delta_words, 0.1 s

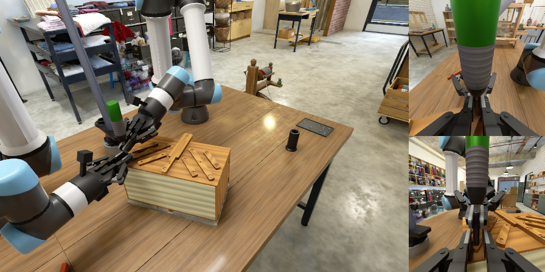R -248 428 514, 49 0 87, 87 0 -49, 20. L -233 393 540, -50 44 -75, -83 0 56, 9. Camera 619, -1 57 82, 100 3 0

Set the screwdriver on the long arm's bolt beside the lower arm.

R right 0 L right 0 tipaway 0 close 9
